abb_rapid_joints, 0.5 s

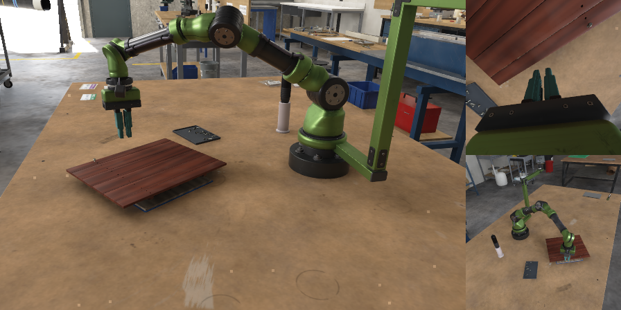R joints -1 55 -37 63 9 88 17, 527 -149 79, -1 7 -100, 97 23 1, 11. Camera 472 911 459, -22 -89 -40, -97 23 2
MoveAbsJ [-1.2,55.4,-37.2,62.6,9.3,87.7,16.8], vmax, fine, tool0;
g_MoveTo 10.8;

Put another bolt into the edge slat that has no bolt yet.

MoveAbsJ [3.8,40.3,-30.8,88.8,10.1,56.2,-23.8], vmax, fine, tool0;
